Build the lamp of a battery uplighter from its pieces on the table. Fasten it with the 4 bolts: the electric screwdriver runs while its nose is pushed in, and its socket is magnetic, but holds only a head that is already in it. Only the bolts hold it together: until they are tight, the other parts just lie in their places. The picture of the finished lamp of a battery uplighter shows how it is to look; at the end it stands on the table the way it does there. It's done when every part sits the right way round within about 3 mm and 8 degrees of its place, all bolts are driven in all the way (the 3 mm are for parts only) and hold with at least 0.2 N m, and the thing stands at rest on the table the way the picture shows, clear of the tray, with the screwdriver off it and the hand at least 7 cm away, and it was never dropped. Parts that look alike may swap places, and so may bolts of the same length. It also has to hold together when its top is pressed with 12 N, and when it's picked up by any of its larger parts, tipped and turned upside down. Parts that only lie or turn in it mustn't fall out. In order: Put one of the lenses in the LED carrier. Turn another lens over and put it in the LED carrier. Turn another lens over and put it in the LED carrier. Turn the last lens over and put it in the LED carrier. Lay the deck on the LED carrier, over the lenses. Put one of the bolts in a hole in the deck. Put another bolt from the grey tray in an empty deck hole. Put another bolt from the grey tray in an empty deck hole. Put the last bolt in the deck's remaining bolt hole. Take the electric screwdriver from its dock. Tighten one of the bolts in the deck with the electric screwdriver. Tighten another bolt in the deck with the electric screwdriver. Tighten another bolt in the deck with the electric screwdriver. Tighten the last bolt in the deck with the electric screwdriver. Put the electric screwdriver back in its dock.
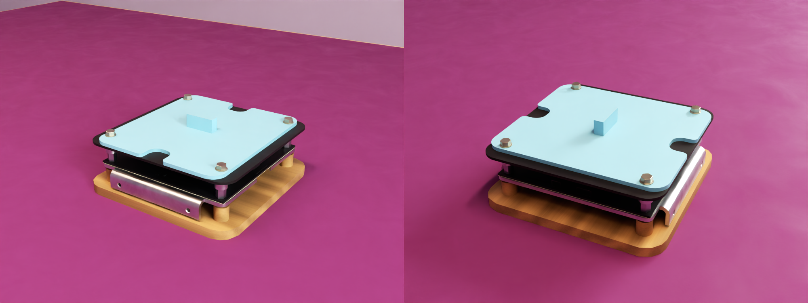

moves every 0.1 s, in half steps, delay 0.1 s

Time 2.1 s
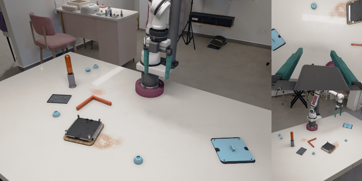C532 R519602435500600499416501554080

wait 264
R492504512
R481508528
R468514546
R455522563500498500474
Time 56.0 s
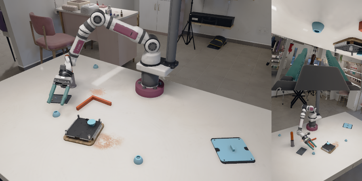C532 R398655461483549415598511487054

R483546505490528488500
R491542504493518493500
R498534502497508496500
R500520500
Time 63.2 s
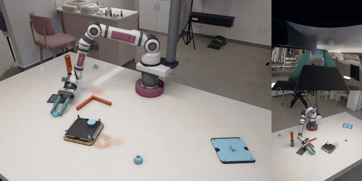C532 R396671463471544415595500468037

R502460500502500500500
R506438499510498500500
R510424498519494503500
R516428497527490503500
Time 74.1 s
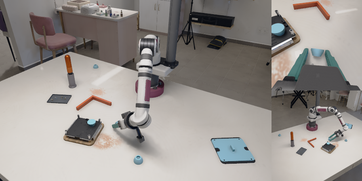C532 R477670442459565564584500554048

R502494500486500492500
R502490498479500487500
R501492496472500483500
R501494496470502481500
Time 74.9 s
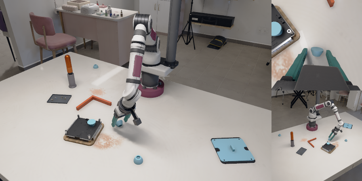C532 R477668441478592533584501554054

R498498500470502481500
R498500500470500479500
R500500502468500479500
R500498502468500479500
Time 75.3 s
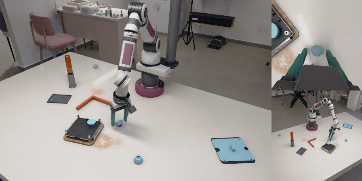C532 R477668441491599514585501553054

R500498500468500479500
R500500500468500481500
R500502502470502481500
R498500502470502479500
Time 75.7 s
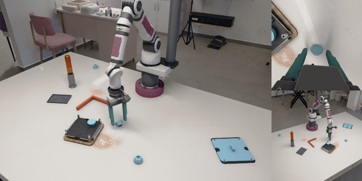C532 R477668442505599490585501553054

R498498500468500479500
R498498500470500483500
R494504503479500487500
R494508503486500492500
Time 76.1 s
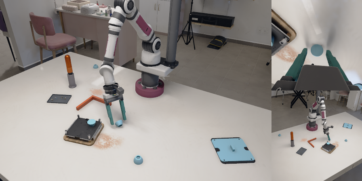C532 R477668443519593469585500552054

R498506502
hold
hold
hold
hold
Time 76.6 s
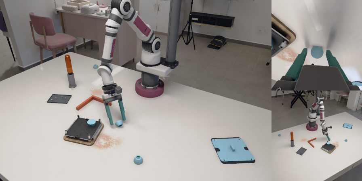C532 R476669443521592465585500552054

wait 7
R500502498500502500500
R502508498500506500500
R504510499500506500500
R502506502
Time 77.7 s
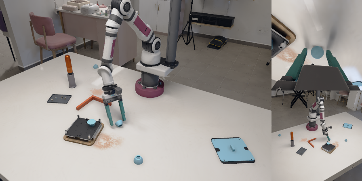C532 R476670443520592465586500550054

hold
hold
R500500500500500500478
hold
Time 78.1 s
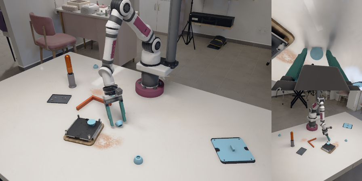C532 R476670443520592465587500549054

hold
hold
hold
hold
R500500500500500500494
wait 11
R500498500
R502482500
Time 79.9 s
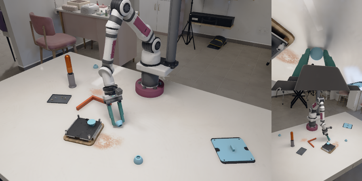C532 R476670443520592465587500549037

R502462502
R496444503509500504500
R488434502518500509500
R478440502527500513500
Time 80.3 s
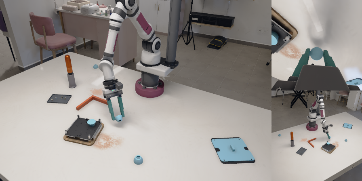C532 R476661444517593468587501549037

R468450504531500517500
R458460502534500518500
R451468499534500518500
R446478495534500520500
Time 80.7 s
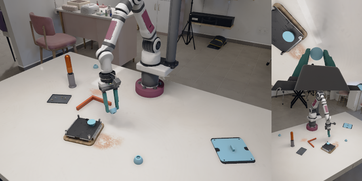C532 R469650444506599490587500549037

R442484494534500520500
R438490495534500520500
R436496495532500521500
R438502495532500521500
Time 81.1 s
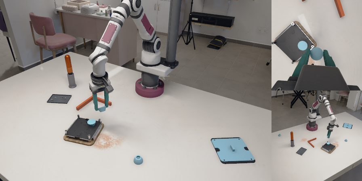C532 R456647443492599515587499549037

R438504497534500520500
R438506497534500520500
R438508497534498520500
R445516498532498521500
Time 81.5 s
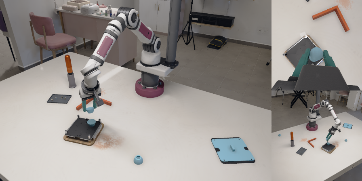C532 R443648442479590539587499549037

R451526499532498521500
R459540497528498517500
R471552497521498513500
R484550499
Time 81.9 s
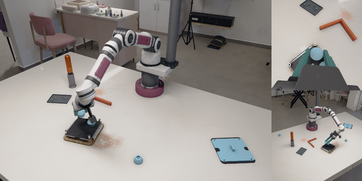C532 R433655441468575558587500549037

R494542499
R498524500
R500510500500500500500
hold
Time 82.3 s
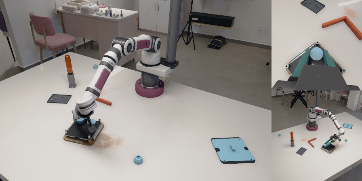C532 R432661441467574558587500549037

R500500500
hold
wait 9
R500504500
R502506500
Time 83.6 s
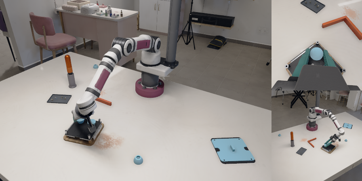C532 R432662441467574559587500549037

R502506500
R500506500
hold
hold
